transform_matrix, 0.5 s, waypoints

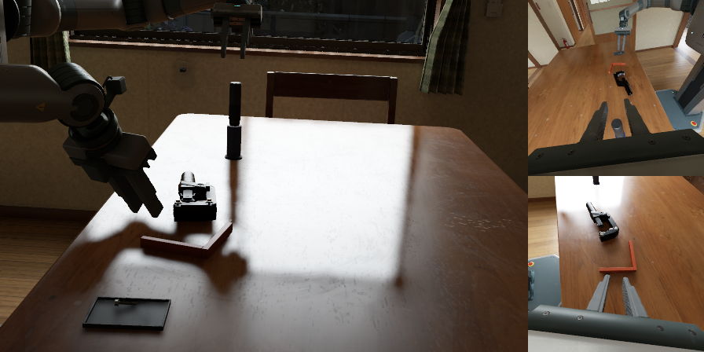R 524 -300 112, 25 54 -81, 91 -41 1, 30. L 602 368 286, 0 -80 -59, -100 0 0, 38. Base. Camera 748 -1251 490, -3 95 -31, 100 5 4
right matrix: 0.328 0.912 0.246 0.524 0.737 -0.410 0.537 -0.300 0.590 0.005 -0.807 0.112; gripper: 0.030
left matrix: -0.001 -1.000 0.004 0.602 -0.594 -0.003 -0.804 0.368 0.804 -0.003 -0.594 0.286; gripper: 0.038
base: 0.000 0.000 0.000

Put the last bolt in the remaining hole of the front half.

right matrix: 0.719 0.501 0.482 0.514 0.416 -0.865 0.279 -0.397 0.557 0.000 -0.830 0.100
left matrix: -0.001 -1.000 0.005 0.602 -0.594 -0.003 -0.804 0.368 0.804 -0.004 -0.594 0.286
